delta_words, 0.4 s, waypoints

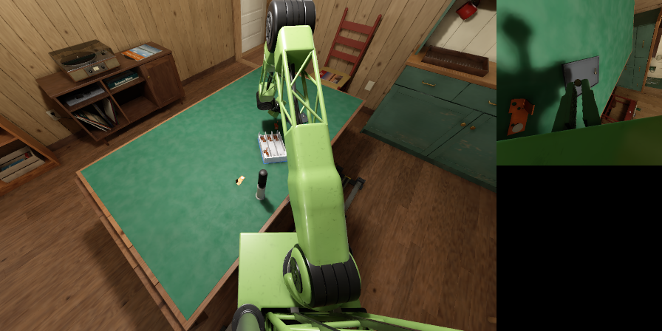R 253 731 956, 68 65 35, 53 -76 38, 10. Base. Head 0 54. Camera 790, 0 81 59, 100 0 0

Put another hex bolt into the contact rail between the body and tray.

R left 18 down 1 near 6 tipaway 13 cw 23 tipleft 11 close 10 B500500500
